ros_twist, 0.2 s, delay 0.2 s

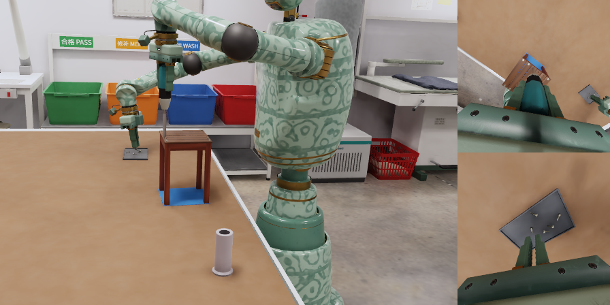R 561 -296 48, -16 7 -99, -42 -91 1, 8. L 490 168 355, 0 0 -100, 46 -89 0, 34. Base. Camera 620 1620 588, -21 -94 -28, -98 21 5

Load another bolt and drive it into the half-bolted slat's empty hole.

right_twist: {linear: {x: 0.002, y: 0.002, z: -0.013}, angular: {x: 0.00, y: 0.00, z: -0.07}}
right_gripper: {position: 0.009}
left_twist: {linear: {x: 0.000, y: 0.000, z: 0.000}, angular: {x: 0.00, y: 0.00, z: 0.00}}
left_gripper: {position: 0.000}
cmd_vel: {linear: {x: 0.000, y: 0.000}, angular: {z: 0.00}}
